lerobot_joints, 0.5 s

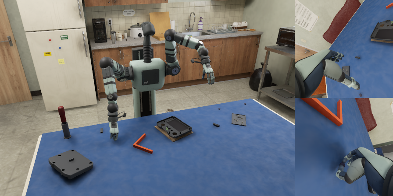R joints 134 26 -3 105 9 9 -31, 529 -366 769, -7 -17 -98, 100 -1 -7, 5, tips 15 26 90, 15 51 91, 6 37 57, -8 35 51. L joints 170 -15 -53 123 -49 -23 -12, 412 329 1037, 0 0 -100, -100 0 0, 81, tips 13 10 103, 18 -89 104, 3 -89 105, -11 -90 102. Torso joints 605. Base. Camera 1677 -441 1615, -87 23 -44, 27 96 -3
{"right_j1.pos": 133.8, "right_j2.pos": 25.9, "right_j3.pos": -2.8, "right_j4.pos": 104.8, "right_j5.pos": 9.3, "right_j6.pos": 9.1, "right_j7.pos": -30.6, "right_grip.pos": 7, "right_thumb_x.pos": 14.6, "right_thumb_y.pos": 25.9, "right_thumb_z.pos": 89.9, "right_index_x.pos": 15.1, "right_index_y.pos": 50.7, "right_index_z.pos": 91.2, "right_middle_x.pos": 5.6, "right_middle_y.pos": 36.9, "right_middle_z.pos": 57.3, "right_ring_x.pos": -8.4, "right_ring_y.pos": 34.8, "right_ring_z.pos": 50.7, "left_j1.pos": 170.0, "left_j2.pos": -15.4, "left_j3.pos": -52.6, "left_j4.pos": 122.8, "left_j5.pos": -48.7, "left_j6.pos": -22.8, "left_j7.pos": -11.9, "left_grip.pos": 100, "left_thumb_x.pos": 12.6, "left_thumb_y.pos": 10.3, "left_thumb_z.pos": 103.3, "left_index_x.pos": 17.7, "left_index_y.pos": -89.0, "left_index_z.pos": 104.3, "left_middle_x.pos": 3.4, "left_middle_y.pos": -89.5, "left_middle_z.pos": 105.3, "left_ring_x.pos": -10.6, "left_ring_y.pos": -90.1, "left_ring_z.pos": 102.1, "t1.pos": 604.8, "forward.pos": 0.0, "left.pos": 0.0, "turn_left.pos": 0.0}

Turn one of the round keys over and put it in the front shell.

{"right_j1.pos": 128.1, "right_j2.pos": 8.9, "right_j3.pos": -0.2, "right_j4.pos": 105.6, "right_j5.pos": 26.8, "right_j6.pos": 15.1, "right_j7.pos": -21.4, "right_grip.pos": 4, "right_thumb_x.pos": 14.7, "right_thumb_y.pos": 27.0, "right_thumb_z.pos": 89.0, "right_index_x.pos": 15.2, "right_index_y.pos": 49.6, "right_index_z.pos": 90.2, "right_middle_x.pos": 5.6, "right_middle_y.pos": 36.9, "right_middle_z.pos": 57.7, "right_ring_x.pos": -8.4, "right_ring_y.pos": 34.8, "right_ring_z.pos": 50.7, "left_j1.pos": 170.1, "left_j2.pos": -15.5, "left_j3.pos": -52.6, "left_j4.pos": 122.8, "left_j5.pos": -48.7, "left_j6.pos": -22.8, "left_j7.pos": -11.9, "left_grip.pos": 100, "left_thumb_x.pos": 12.6, "left_thumb_y.pos": 10.3, "left_thumb_z.pos": 103.3, "left_index_x.pos": 17.7, "left_index_y.pos": -89.0, "left_index_z.pos": 104.3, "left_middle_x.pos": 3.4, "left_middle_y.pos": -89.5, "left_middle_z.pos": 105.3, "left_ring_x.pos": -10.6, "left_ring_y.pos": -90.1, "left_ring_z.pos": 102.1, "t1.pos": 604.7, "forward.pos": 0.0, "left.pos": 0.0, "turn_left.pos": 0.0}
